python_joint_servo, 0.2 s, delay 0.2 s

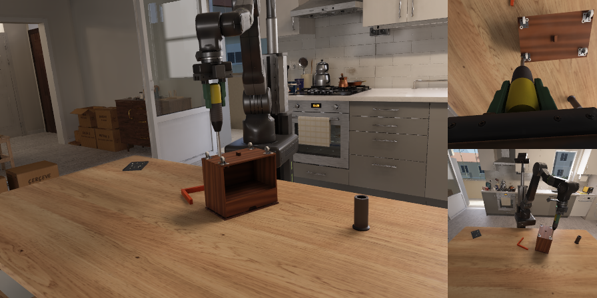R joints -16 34 64 0 83 -43, 604 86 377, 0 0 -100, -85 52 1, 38. Torso joints 495. Base. Camera 1608 633 503, -86 -45 -23, -45 89 -7
arm.servo_j([-0.273, 0.589, 1.119, 0.000, 1.445, -0.748])
arm.gripper.move(0.038)
torso.move(0.495)
base.move(0.000, 0.000, 0.000)

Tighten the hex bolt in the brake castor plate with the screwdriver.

arm.servo_j([-0.262, 0.582, 1.141, 0.000, 1.431, -0.759])
arm.gripper.move(0.000)
